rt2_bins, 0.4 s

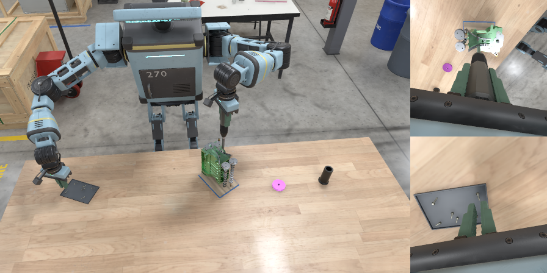R 491 -494 52, 1 0 -100, -32 -95 0, 9. L 483 223 382, 0 0 -100, -94 -34 0, 31. Base. Camera 1338 77 1191, -69 6 -72, 9 100 0

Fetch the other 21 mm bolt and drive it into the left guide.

0 127 129 107 128 128 128 233 128 129 123 128 128 128 255 128 128 128
